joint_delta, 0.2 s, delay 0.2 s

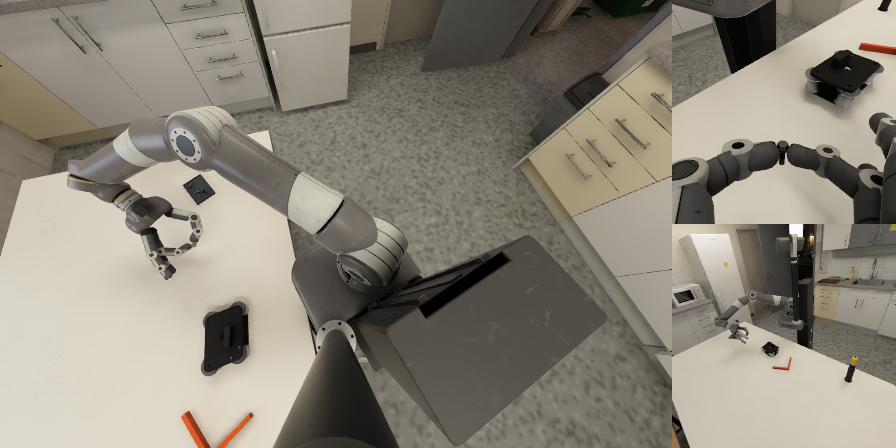R joints -27 66 36 61 -60 140 -110, 368 401 117, -74 -34 -57, -42 91 0, 7, tips 0 -17 158, 30 95 176, 0 13 160, -30 95 176. Torso joints 674. Base. Head -30 68. Camera -10 129 757, 32 -19 -93, -50 -87 0

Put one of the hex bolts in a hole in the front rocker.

R451489540588520503533493t500504497i500500500m500493496r500500500 B500500500
